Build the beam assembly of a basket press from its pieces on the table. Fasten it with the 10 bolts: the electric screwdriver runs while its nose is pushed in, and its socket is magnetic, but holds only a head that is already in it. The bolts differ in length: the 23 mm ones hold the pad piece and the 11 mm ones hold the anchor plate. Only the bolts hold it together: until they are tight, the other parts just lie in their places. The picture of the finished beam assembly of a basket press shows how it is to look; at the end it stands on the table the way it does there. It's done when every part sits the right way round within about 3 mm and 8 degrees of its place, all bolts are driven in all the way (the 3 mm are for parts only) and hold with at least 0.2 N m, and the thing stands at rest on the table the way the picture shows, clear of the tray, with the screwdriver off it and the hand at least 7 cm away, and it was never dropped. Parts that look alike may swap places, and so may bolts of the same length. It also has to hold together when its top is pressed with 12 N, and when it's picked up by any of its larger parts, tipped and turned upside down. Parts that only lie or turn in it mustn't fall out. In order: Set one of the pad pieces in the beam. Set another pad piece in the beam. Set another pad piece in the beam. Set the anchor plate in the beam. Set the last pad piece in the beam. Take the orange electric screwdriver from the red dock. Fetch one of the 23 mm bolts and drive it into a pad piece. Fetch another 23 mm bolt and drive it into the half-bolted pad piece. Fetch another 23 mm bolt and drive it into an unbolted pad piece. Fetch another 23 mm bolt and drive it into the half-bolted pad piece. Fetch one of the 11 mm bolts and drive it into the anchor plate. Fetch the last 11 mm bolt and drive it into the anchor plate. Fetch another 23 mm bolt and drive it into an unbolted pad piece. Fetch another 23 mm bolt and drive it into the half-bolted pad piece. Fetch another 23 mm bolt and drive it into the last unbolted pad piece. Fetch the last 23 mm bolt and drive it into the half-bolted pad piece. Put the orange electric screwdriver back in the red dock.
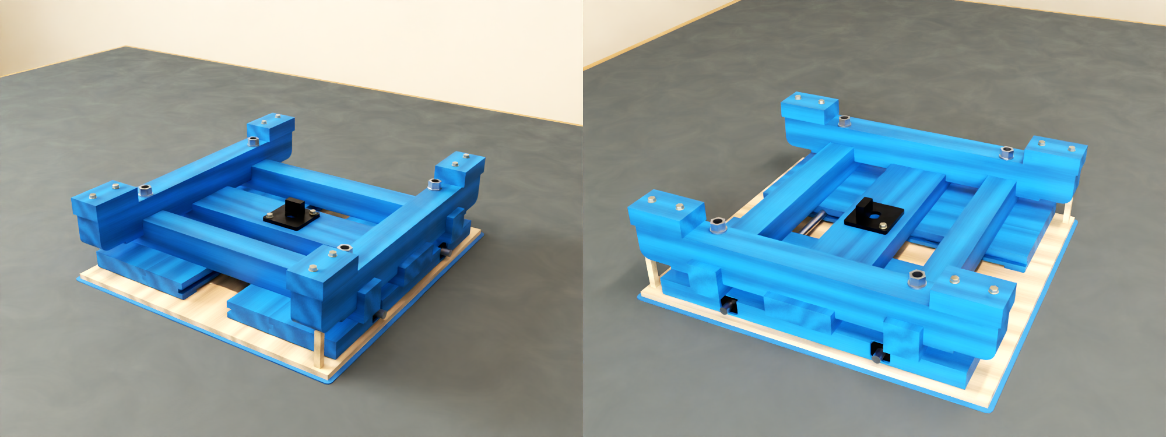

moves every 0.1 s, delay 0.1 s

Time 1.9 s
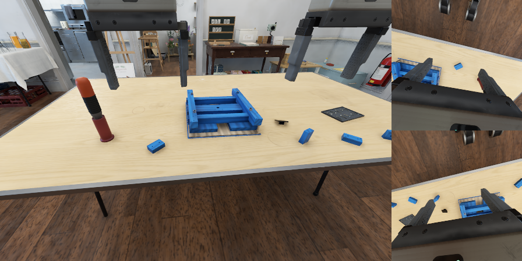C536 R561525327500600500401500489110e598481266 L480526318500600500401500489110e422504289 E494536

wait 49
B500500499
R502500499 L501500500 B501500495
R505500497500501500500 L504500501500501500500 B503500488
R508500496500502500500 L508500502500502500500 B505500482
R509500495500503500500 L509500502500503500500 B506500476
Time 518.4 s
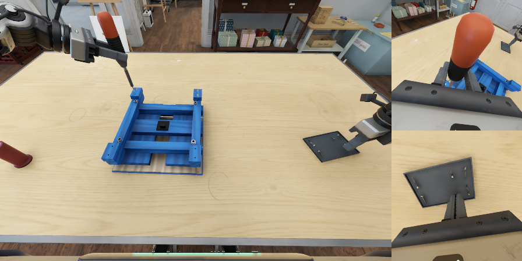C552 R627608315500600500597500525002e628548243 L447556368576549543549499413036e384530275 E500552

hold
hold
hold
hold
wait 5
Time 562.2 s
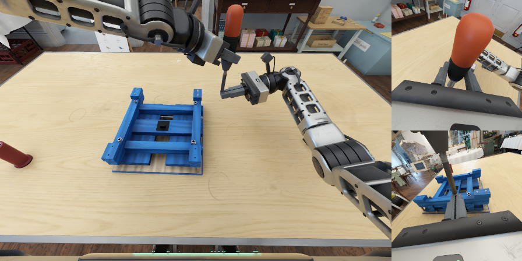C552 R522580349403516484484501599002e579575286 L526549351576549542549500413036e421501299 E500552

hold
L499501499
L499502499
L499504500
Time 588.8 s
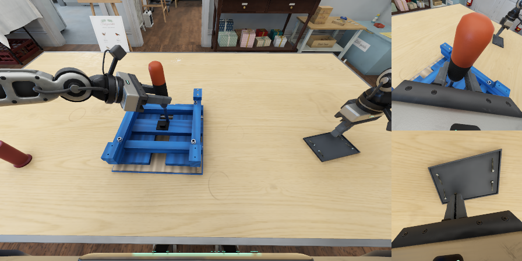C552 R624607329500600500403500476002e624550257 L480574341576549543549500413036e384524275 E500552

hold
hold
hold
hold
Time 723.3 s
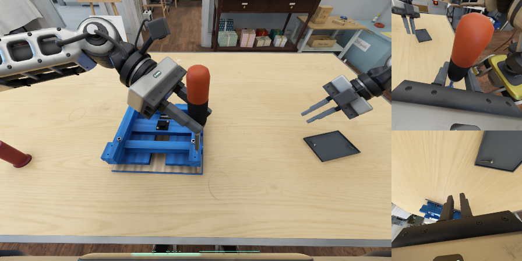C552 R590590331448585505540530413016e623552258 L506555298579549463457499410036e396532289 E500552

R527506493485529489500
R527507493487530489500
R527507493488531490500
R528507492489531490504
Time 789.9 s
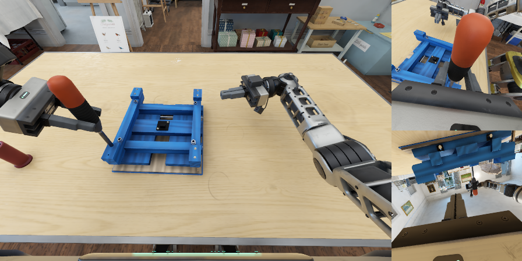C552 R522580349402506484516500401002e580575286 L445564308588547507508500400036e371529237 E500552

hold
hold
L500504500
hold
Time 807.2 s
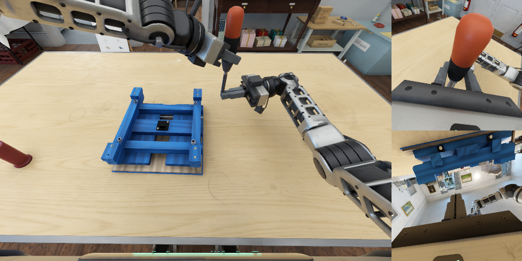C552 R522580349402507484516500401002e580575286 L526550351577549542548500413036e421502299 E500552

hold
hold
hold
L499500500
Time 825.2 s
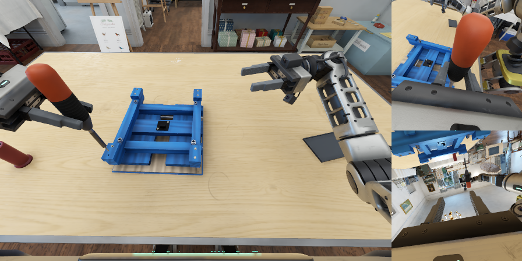C552 R534557336402507484516500401060e594576277 L446556303587548499500499400036e371528236 E500552

hold
L500499498
L500500495
L500500494
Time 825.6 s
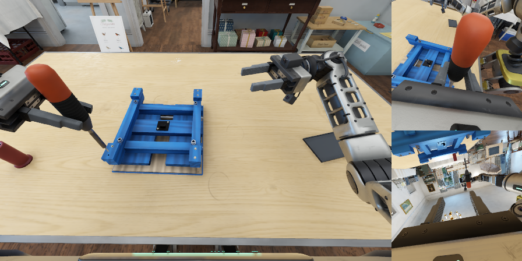C552 R534557336402507484516500401060e594576277 L446556302587548499500499400036e371528235 E500552

L500501496
L500502498
L500502499
L500502499
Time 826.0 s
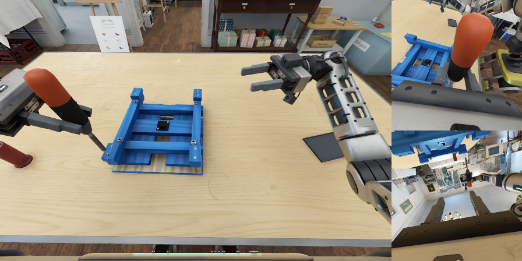C552 R534557336402507484516500401060e594576277 L446557301587548499500499400036e371528234 E500552

L500503500
L500503500
L500502500
L500501500
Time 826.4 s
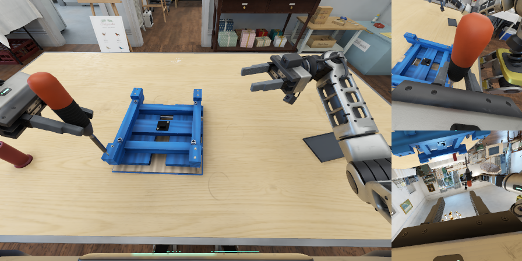C552 R534557336402507484516500401060e594576277 L446559301587548499500499400036e371528234 E500552

hold
hold
hold
hold
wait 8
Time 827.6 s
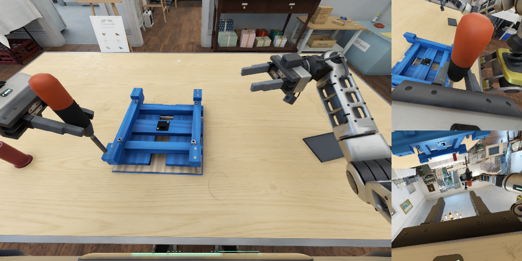C552 R534557336402507484516500401060e594576277 L446559301587549499500499400036e371528234 E500552

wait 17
L500500500
L500501500
L500503500
L500505500
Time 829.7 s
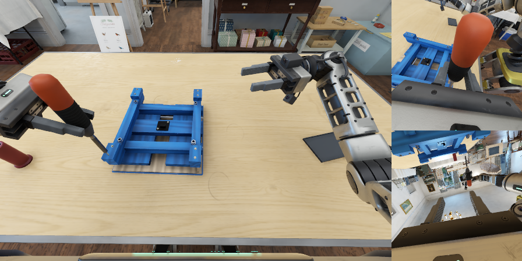C552 R534557336402507484516500401060e594576277 L446560301587549499500499400036e371528234 E500552

L500506500
L500506500
L500506500501500499500
L500505500
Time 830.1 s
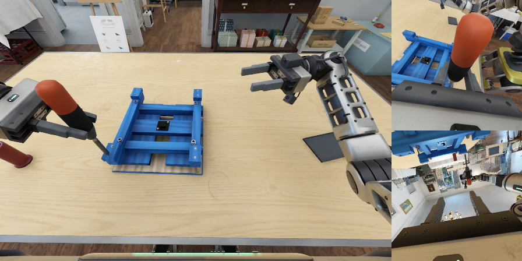C552 R534557336402507484516500401060e594576277 L446562301587549499500499400036e371528234 E500552

L500506500
hold
L501504500
hold
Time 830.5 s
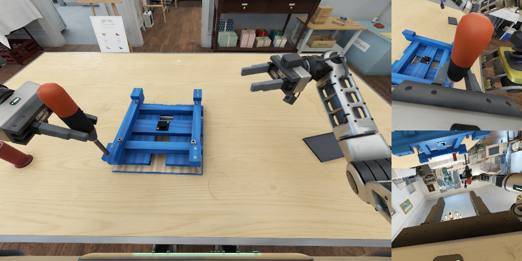C552 R534557336402507484516500401060e594576277 L446563301588548500500500400036e371528234 E500552

L501504500
hold
L501505500
hold
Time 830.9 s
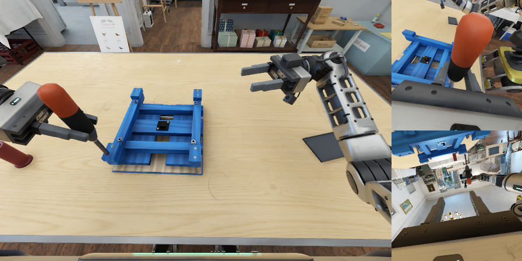C552 R534557336402507484516500401060e594576277 L446564301588548500500500400036e371528234 E500552

hold
hold
hold
hold
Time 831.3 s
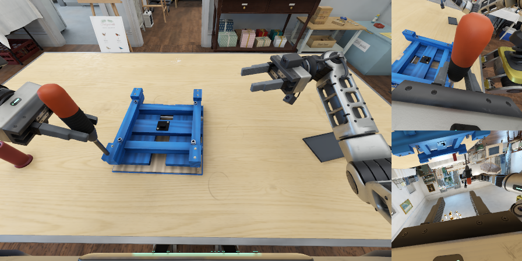C552 R534557336402507484516500401060e594576277 L446564301588548500500500400036e371528234 E500552

L501505501
hold
hold
hold
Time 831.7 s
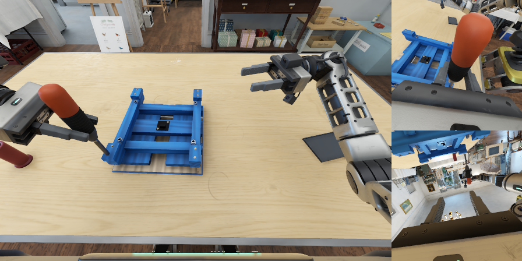C552 R534557336402507484516500401060e594576277 L446564301588548499500499400036e371528234 E500552

hold
hold
hold
hold
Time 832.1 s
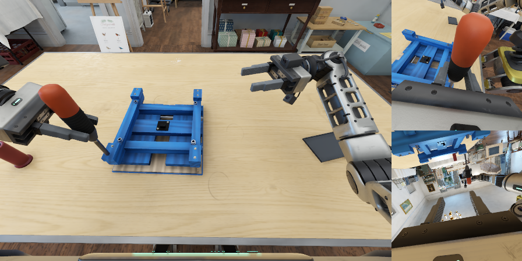C552 R534557336402507484516500401060e594576277 L446564301588548499500499400036e371528234 E500552

hold
L501504500
hold
hold
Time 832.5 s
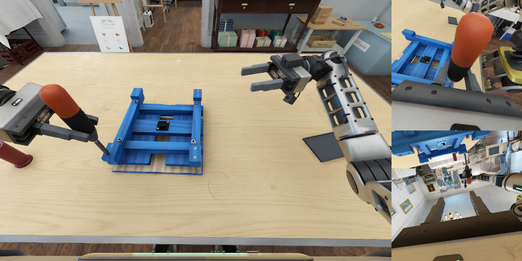C552 R534557336402507484516500401060e594576277 L446564301588548499500499400036e371528234 E500552

L501504500
hold
hold
L500504500
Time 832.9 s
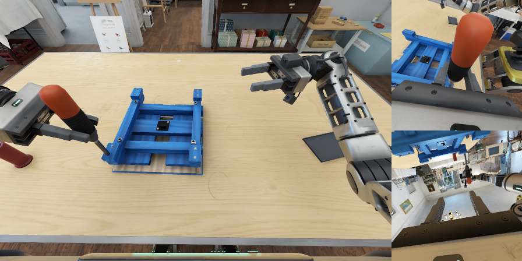C552 R534557336402507484516500401060e594576277 L446564301588548500500500400036e371528234 E500552

hold
hold
L501504501
hold
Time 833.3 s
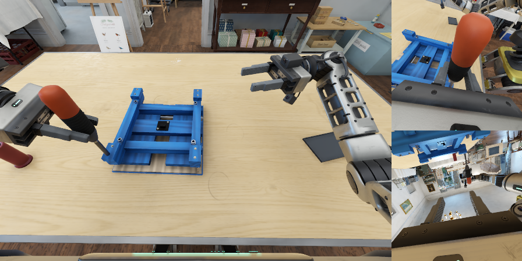C552 R534557336402507484516500401060e594576277 L446564301588547500500500400036e371528234 E500552

hold
hold
hold
hold
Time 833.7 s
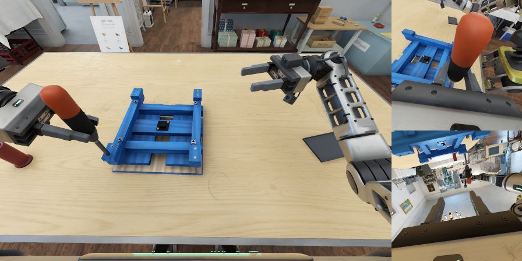C552 R534557336402507484516500401060e594576277 L446564301588548499500499400036e371528234 E500552

L500504500
hold
hold
hold
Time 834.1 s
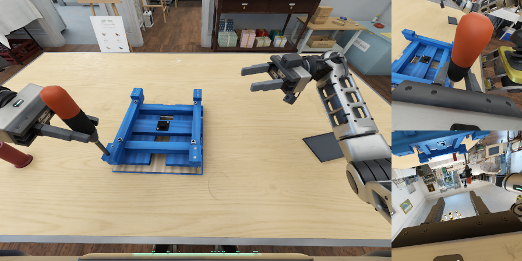C552 R534557336402507484516500401060e594576277 L446565301588548499500500400036e371528234 E500552

hold
hold
L501504501
hold
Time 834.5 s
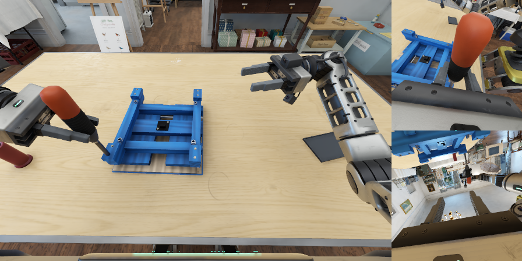C552 R534557336402507484516500401060e594576277 L446565301588548499500500400036e371528234 E500552

hold
hold
L500503500
hold
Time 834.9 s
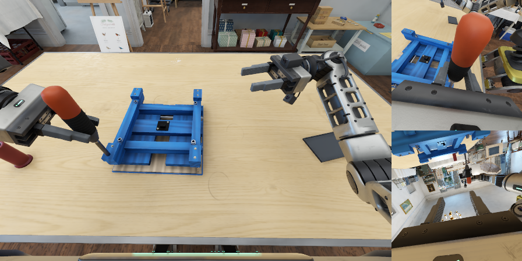C552 R534557336402507484516500401060e594576277 L446565301588548499500499400036e371528235 E500552

L500504500
hold
hold
hold
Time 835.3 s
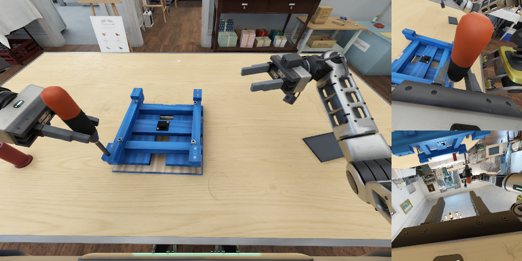C552 R534557336402507484516500401060e594576277 L446565301588548500501499400036e371528234 E500552

hold
hold
hold
hold
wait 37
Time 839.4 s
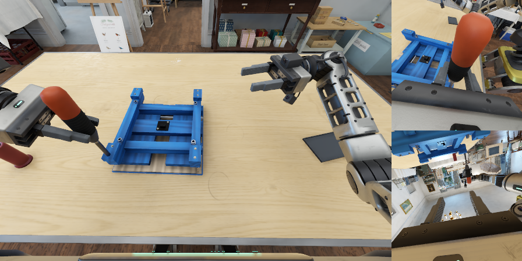C552 R534557336402507484516500401060e594576277 L446565301588548500500500400036e371528234 E500552

hold
hold
hold
hold
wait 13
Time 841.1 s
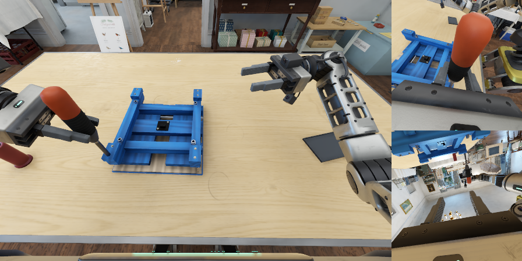C552 R534557336402507484516500401060e594576277 L446565301588548500500500400036e371528234 E500552

hold
hold
hold
hold
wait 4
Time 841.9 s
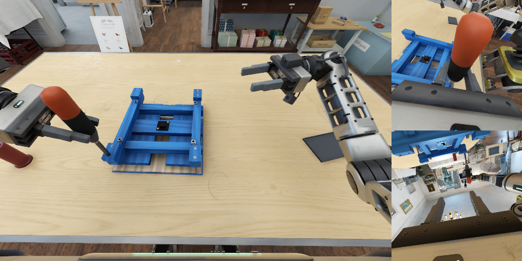C552 R534557336402507484516500401060e594576277 L446565301588548500500500400036e371528234 E500552

hold
hold
hold
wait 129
L501501500
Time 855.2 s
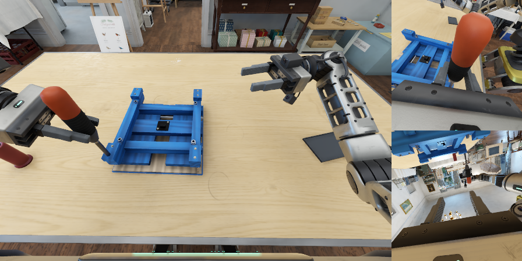C552 R534557336402507484516500401060e594576277 L446565301588548500500500400036e371528234 E500552

L501498500
L500494500
L498490501500499500500
L492485502500496501500
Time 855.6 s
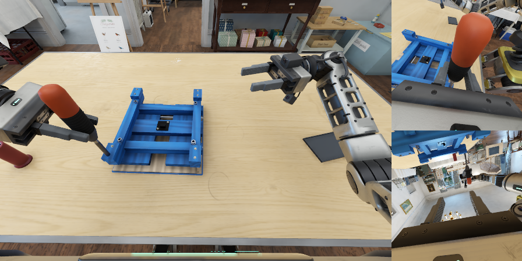C552 R534557336402507484516500401060e594576277 L446563300588548500500499400036e371528234 E500552

L484483501500494501500e500503485
L474484502499491501500
L466485504499488502500
L459488505500485502500e503501474
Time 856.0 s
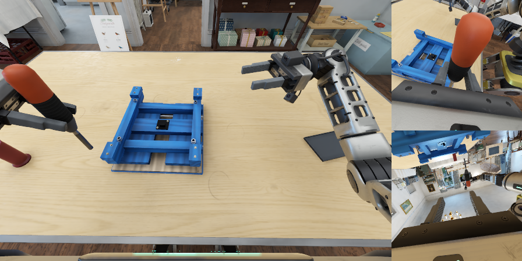C552 R534556336402507484516500401060e594575277 L437555302586550509512499401036e371528227 E500552

Re500497498 L453492506500483502500
L451494507500482502500e505503476
Re500499499 L451495507500481502500
L450497507500481501500e505505481
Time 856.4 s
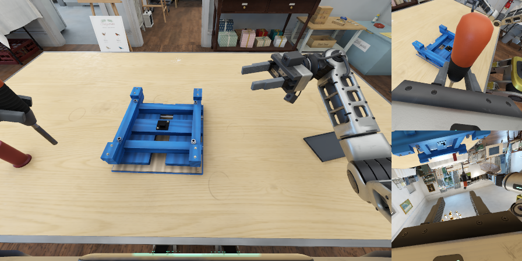C552 R534556336402507484516500401060e594575277 L416552304579553531537499407036e373528216 E500552

Re499498499 L450498505501482500500
L450500505501482500500e505504486
Re500498499 L449500505501481500500
L448503504501481499500e503504492
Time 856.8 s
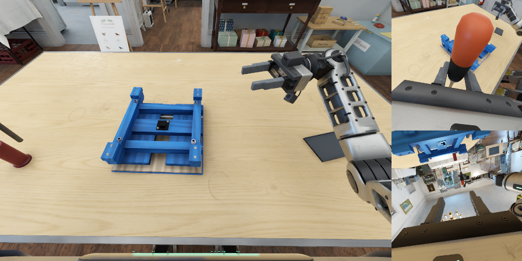C552 R534556336402507484516500401060e594575277 L393552307567552553562500422036e375528209 E500552

Re500498499 L448504504502482498500
L453507504502484498500e501504498
L459508504502486499500
L469510504501489499500
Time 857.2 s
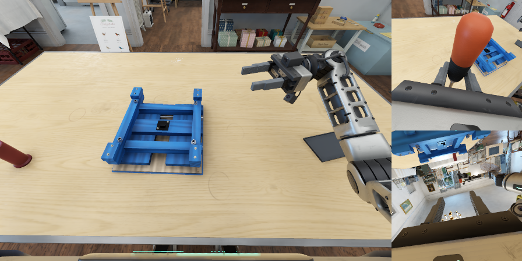C552 R534557336402507484516500401060e594575277 L371555309552549570580500440036e376530206 E500552

L478509503501492499500
L487509502501495500500
L495506500
L499503500
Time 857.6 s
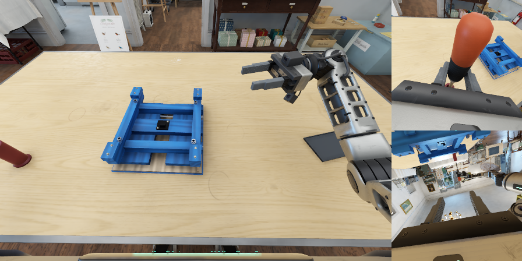C552 R534556336402507484516500401060e594575277 L363559310545548576586500449036e376530206 E500552

hold
hold
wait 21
L500501500
L500505499
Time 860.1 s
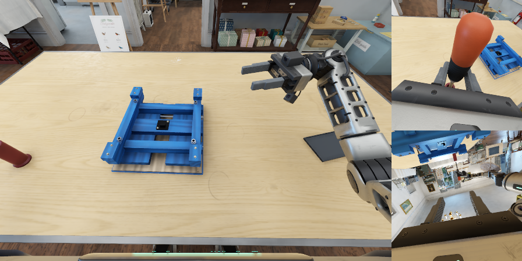C552 R534556336402507484516500401060e594575277 L362559310545548576586500449036e376530207 E500552

L500512499
L500518500
L500525500
L500529500
